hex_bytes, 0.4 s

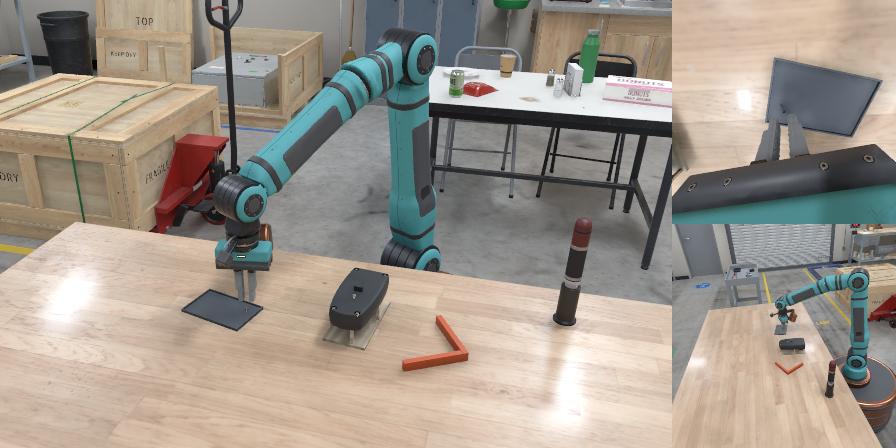R -182 747 1162, 1 100 0, -100 1 8, 12. Camera 787, 1 44 90, 100 -1 0

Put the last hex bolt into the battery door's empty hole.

7F97FC80C8027F4812E37
